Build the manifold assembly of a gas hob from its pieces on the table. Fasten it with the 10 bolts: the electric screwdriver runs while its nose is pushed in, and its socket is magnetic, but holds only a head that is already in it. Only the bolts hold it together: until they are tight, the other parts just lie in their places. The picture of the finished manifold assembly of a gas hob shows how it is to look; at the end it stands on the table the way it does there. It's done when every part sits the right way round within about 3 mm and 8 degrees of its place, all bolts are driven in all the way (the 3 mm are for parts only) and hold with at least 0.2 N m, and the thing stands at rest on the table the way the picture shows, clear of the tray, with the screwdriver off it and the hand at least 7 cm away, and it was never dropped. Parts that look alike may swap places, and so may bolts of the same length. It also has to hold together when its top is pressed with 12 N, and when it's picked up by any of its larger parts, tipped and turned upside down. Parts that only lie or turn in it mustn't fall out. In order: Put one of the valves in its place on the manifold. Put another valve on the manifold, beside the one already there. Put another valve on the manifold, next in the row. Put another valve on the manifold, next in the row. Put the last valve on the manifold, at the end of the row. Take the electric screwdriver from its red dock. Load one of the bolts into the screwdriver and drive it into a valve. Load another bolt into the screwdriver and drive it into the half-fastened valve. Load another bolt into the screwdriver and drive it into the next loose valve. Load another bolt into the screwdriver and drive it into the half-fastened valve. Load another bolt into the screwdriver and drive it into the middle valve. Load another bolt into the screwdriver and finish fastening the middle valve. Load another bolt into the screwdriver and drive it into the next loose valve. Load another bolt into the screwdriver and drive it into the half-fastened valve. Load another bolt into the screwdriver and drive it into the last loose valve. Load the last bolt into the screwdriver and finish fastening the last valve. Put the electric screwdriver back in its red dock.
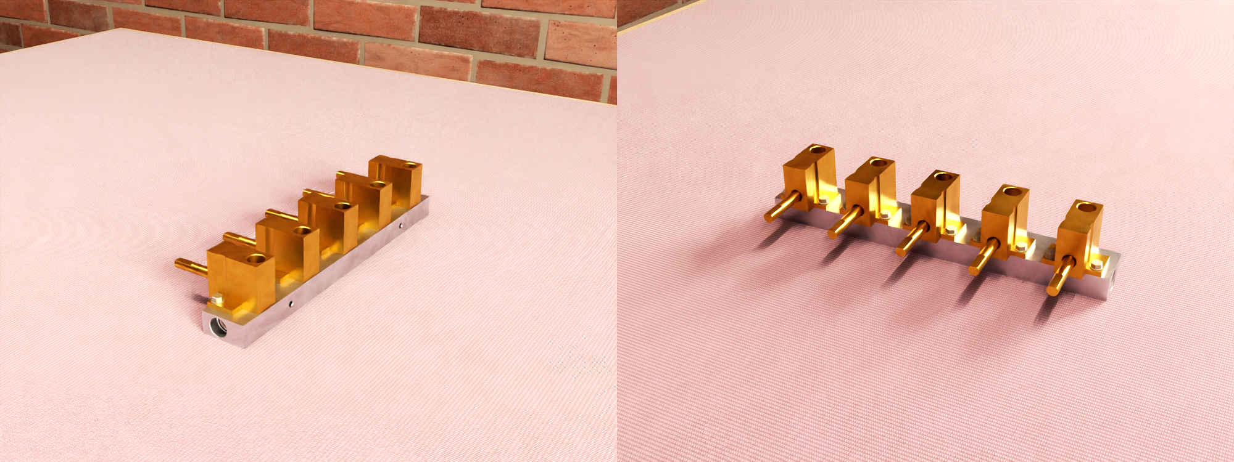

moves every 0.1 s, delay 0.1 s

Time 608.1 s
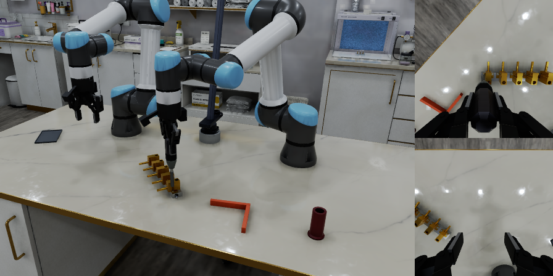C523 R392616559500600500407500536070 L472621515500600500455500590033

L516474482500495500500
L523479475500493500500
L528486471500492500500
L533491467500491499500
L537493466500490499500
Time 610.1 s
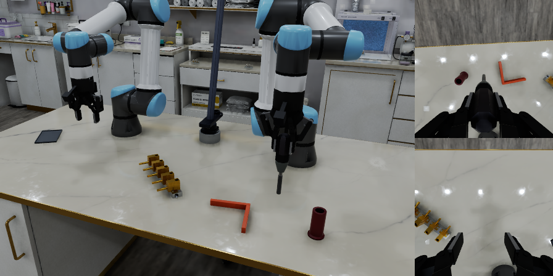C523 R392616559500600500407500536070 L557600466499600500407499537033

L547496498500490499500
L542500500500491499500
L531505501500493499500
L521510501500495499500
L510514501
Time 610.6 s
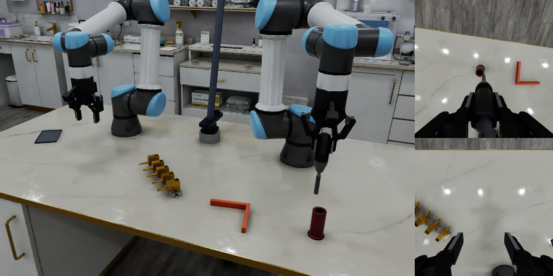C523 R392616559500600500407500536070 L579600466499600500402499521033

L503516501500499500500
L500513501
L500509501
L500504500
L500501500
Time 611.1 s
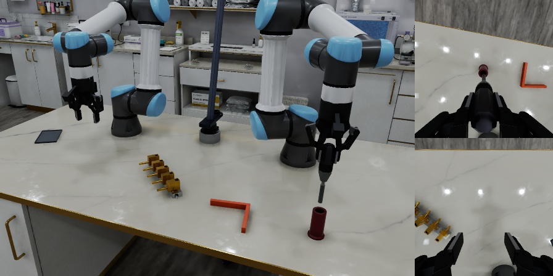C523 R392616559500600500407500536070 L581607466500600500402500519033

hold
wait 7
L501501500
L501503499
L501507499
L501510499
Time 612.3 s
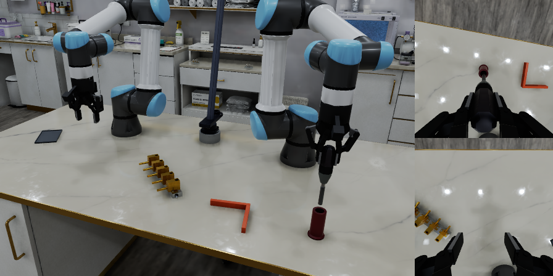C523 R392616559500600500407500536070 L581609466500600500402500519033

L501514499
L501516500
L500519501
L500520500
L500520501
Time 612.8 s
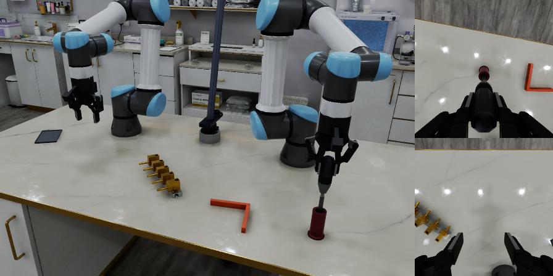C523 R392616559500600500407500536070 L581618466500600500402500519033

L500517501
L500514500
L500511499
L500508500
L500505500
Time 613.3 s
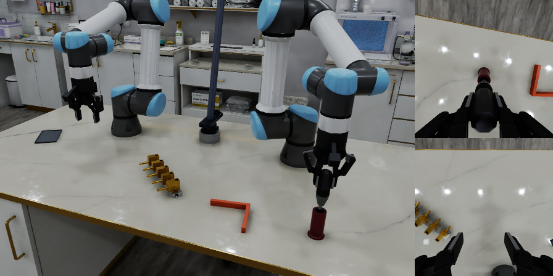C523 R392616559500600500407500536070 L582627466500600500402500519033

L500503500
L500502501
hold
hold
hold
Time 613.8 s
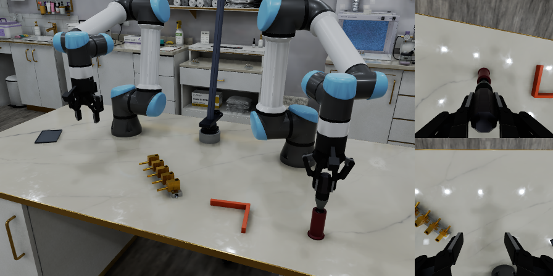C523 R392616559500600500407500536070 L582629466500600500402500519033

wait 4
L500500499
L500501499
L500503500
L499503500
L499504501
L500503501
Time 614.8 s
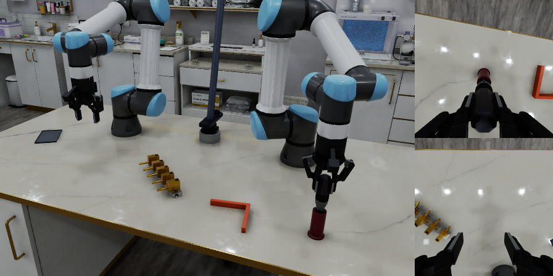C523 R392616559500600500407500536070 L581630466500600500402500519033

L501503500
L500503499
L500503499
L500502500
L500502501
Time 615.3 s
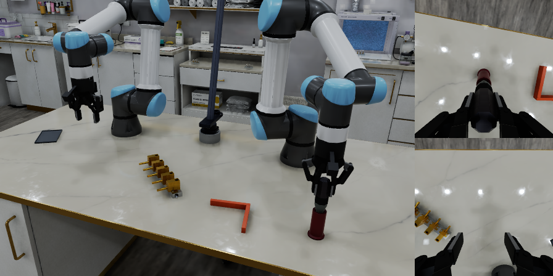C523 R392616559500600500407500536070 L581633466500600500402500519033

hold
hold
hold
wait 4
L500499500500500500528
L500500500
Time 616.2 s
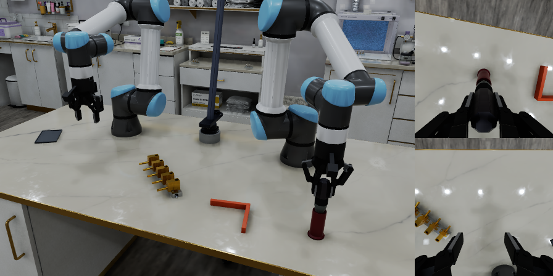C523 R392616559500600500407500536070 L581633466500600500402500519034

hold
hold
hold
L500498500
L500493500
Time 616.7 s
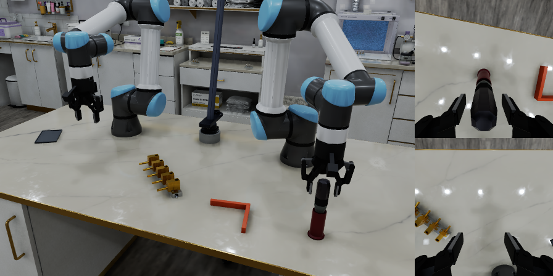C523 R392616559500600500407500536070 L581633466500600500402500519062

L499485500
L499477499
L500469498
L501465498
L501466499
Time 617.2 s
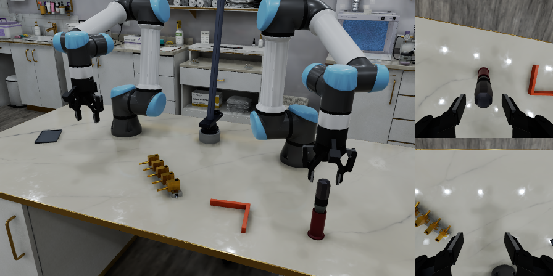C523 R392616559500600500407500536070 L581620465500600500402500519062

L500470500
L499478501
L499484501
L500492501
L500497500
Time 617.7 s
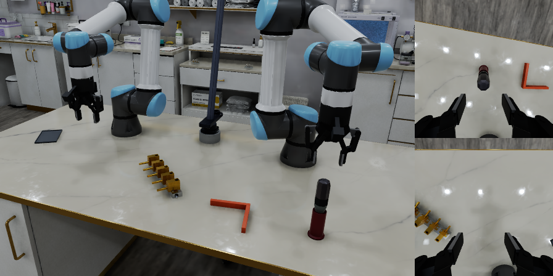C523 R392616559500600500407500536070 L581608466500600500402500519062

hold
hold
hold
hold
hold
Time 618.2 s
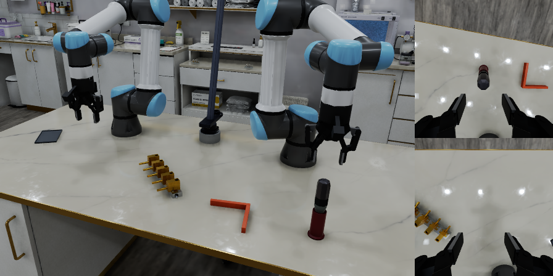C523 R392616559500600500407500536070 L581608466500600500402500519062

hold
hold
hold
hold
hold
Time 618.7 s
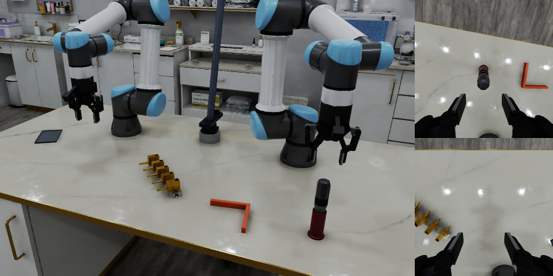C523 R392616559500600500407500536070 L581608466500600500402500519062

done
